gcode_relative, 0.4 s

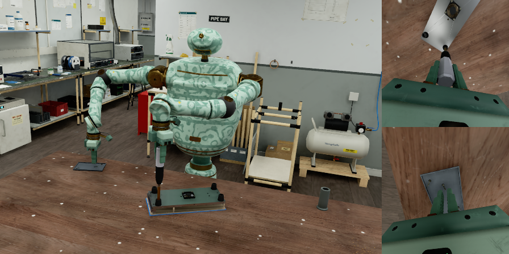R 290 -494 801, 0 0 -100, 95 33 0, 10. L 576 -18 1000, 0 0 -100, 63 78 0, 29. Base. Camera 1757 454 1515, -92 -27 -29, -30 95 5

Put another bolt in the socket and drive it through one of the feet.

T2 G91 G1 X-2.1 Y-3.0 Z-1.0 A0.0 B0.0 C0.0 S19.2
